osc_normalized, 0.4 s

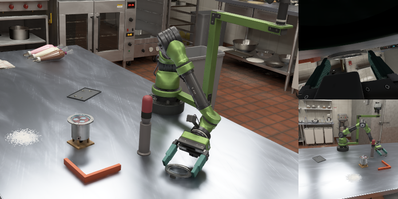R 298 449 24, 84 30 -45, -34 94 0, 94. Camera 1037 1230 657, -57 -74 -36, -81 59 6

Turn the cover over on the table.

[0.000, 0.000, 0.000, 0.000, 0.000, 0.000, -0.80]
